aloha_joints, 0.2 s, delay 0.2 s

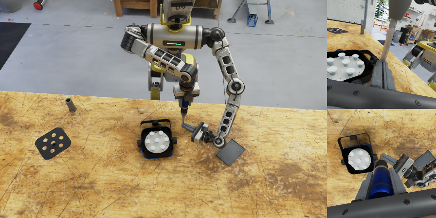R joints 122 -5 -112 69 -51 82 50, 443 73 316, 0 0 -100, -24 97 0, 34. L joints 66 25 -97 43 -14 95 -118, 448 81 131, -49 -86 -13, -87 50 0, 1. Torso joints 411. Base. Camera 1158 27 1245, -59 -5 -81, -8 100 0
[1.160, 0.437, -1.695, 0.755, -0.248, 1.657, -2.066, 0.01, 2.130, -0.086, -1.961, 1.198, -0.888, 1.425, 0.874, 0.31, 0.411, 0.000, 0.000, 0.000]

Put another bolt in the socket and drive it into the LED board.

[1.160, 0.436, -1.694, 0.753, -0.246, 1.660, -2.062, 0.18, 2.130, -0.085, -1.961, 1.199, -0.887, 1.425, 0.874, 0.22, 0.411, 0.000, 0.000, 0.000]
